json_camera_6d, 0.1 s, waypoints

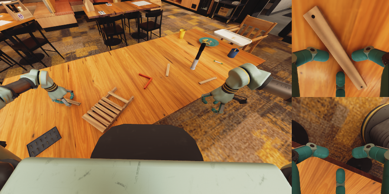R 388 51 583, -1 59 81, -88 38 -28, 46, tips 0 -31 133, 27 16 133, -26 16 132. L -558 37 703, 0 59 81, 30 -77 56, 45, tips 0 31 133, 26 -15 132, -27 -15 133. Base. Camera 595, 0 -59 -81
{"right": {"position": [0.388, 0.051, 0.583], "rotation": [0.474, 0.715, -0.514, -0.881, 0.380, -0.284], "gripper": 0.046, "thumb": [0.000, -0.031, 0.133], "index": [0.027, 0.016, 0.133], "middle": [-0.026, 0.016, 0.132]}, "left": {"position": [-0.558, 0.037, 0.703], "rotation": [-0.953, -0.248, 0.177, 0.304, -0.772, 0.558], "gripper": 0.045, "thumb": [0.000, 0.031, 0.133], "index": [0.026, -0.015, 0.132], "middle": [-0.027, -0.015, 0.133]}, "base": [0.000, 0.000, 0.000]}

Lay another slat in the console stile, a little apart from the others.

{"right": {"position": [0.388, 0.052, 0.583], "rotation": [0.473, 0.716, -0.514, -0.881, 0.382, -0.279], "gripper": 0.046, "thumb": [0.000, -0.031, 0.132], "index": [0.026, 0.016, 0.132], "middle": [-0.027, 0.016, 0.132]}, "left": {"position": [-0.557, 0.036, 0.703], "rotation": [-0.953, -0.248, 0.177, 0.304, -0.772, 0.559], "gripper": 0.042, "thumb": [0.000, 0.028, 0.133], "index": [0.022, -0.013, 0.132], "middle": [-0.022, -0.013, 0.133]}, "base": [0.000, 0.000, -0.001]}
